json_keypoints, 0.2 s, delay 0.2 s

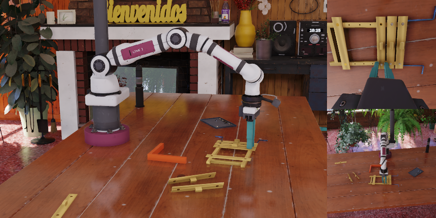R 537 -58 28, 0 1 -100, 22 97 1, 16. Camera 556 -1611 514, -20 95 -23, 98 20 -1
{"arm": {"points": [537.5, -59.4, 148.4, 532.9, -76.1, 28.2, 541.0, -40.9, 28.5]}}

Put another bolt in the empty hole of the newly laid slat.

{"arm": {"points": [534.4, -49.7, 163.1, 530.2, -66.5, 43.0, 537.4, -31.1, 43.2]}}
